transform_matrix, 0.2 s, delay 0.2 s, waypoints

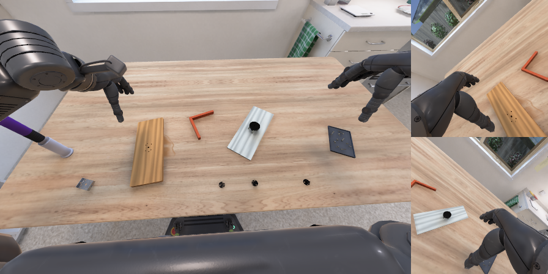R 350 -379 313, -2 1 -100, 100 1 -2, 96, tips 15 -12 123, 21 106 124, 4 106 125, -13 107 122, -28 104 102. L 438 224 244, 0 0 -100, -100 -1 0, 96, tips 15 12 123, 21 -106 124, 4 -106 125, -13 -107 122, -28 -104 102. Base. Head -3 53. Camera 107 -5 554, 53 -4 -85, -6 -100 0
right matrix: -0.015 1.000 -0.019 0.350 1.000 0.015 0.014 -0.379 0.015 -0.019 -1.000 0.313; gripper: 0.096; thumb: 0.015 -0.012 0.123; index: 0.021 0.106 0.124; middle: 0.004 0.106 0.125; ring: -0.013 0.107 0.122; little: -0.028 0.104 0.102
left matrix: 0.008 -1.000 0.003 0.438 -1.000 -0.008 0.004 0.224 -0.004 -0.003 -1.000 0.244; gripper: 0.096; thumb: 0.015 0.012 0.123; index: 0.021 -0.106 0.124; middle: 0.004 -0.106 0.125; ring: -0.013 -0.107 0.122; little: -0.028 -0.104 0.102
base: 0.000 0.000 0.000
head: -0.059 0.922

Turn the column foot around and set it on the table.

right matrix: -0.002 1.000 0.000 0.405 1.000 0.002 0.006 -0.350 0.006 0.000 -1.000 0.262
left matrix: -0.005 -1.000 0.010 0.437 -1.000 0.005 0.002 0.225 -0.002 -0.010 -1.000 0.242
